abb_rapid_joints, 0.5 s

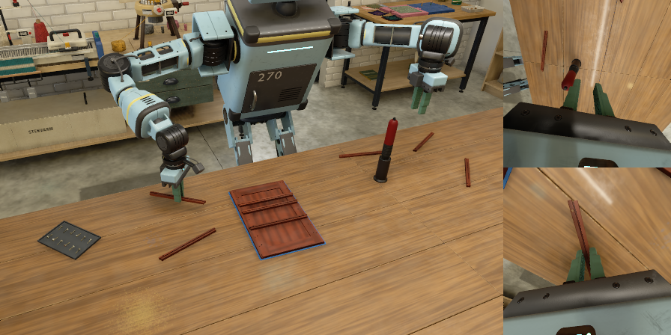R joints 92 83 -89 110 -100 70 -27, 394 -469 802, 0 0 -100, 82 -57 0, 11. L joints 123 45 -80 92 -84 104 -45, 534 260 1052, 0 0 -100, 100 -7 0, 25. Torso joints 413. Base. Camera 1407 -617 1604, -77 30 -57, 35 94 1
T_ROB_R: MoveAbsJ [92.4,83.4,-88.6,109.7,-100.3,70.0,-26.7], vmax, fine, tool0;
T_ROB_R: g_MoveTo 11.3;
T_ROB_L: MoveAbsJ [123.0,44.6,-80.4,92.4,-84.2,104.2,-45.0], vmax, fine, tool0;
T_ROB_L: g_MoveTo 25.3;
Set_torso [412.9];
Set_base [0.0,0.0,0.0];

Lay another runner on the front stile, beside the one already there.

T_ROB_R: MoveAbsJ [97.9,71.7,-89.0,110.0,-101.0,76.5,-24.7], vmax, fine, tool0;
T_ROB_R: g_MoveTo 0.1;
T_ROB_L: MoveAbsJ [123.4,44.6,-80.2,92.4,-84.0,104.4,-44.9], vmax, fine, tool0;
Set_torso [410.9];
Set_base [0.0,-0.2,0.0];
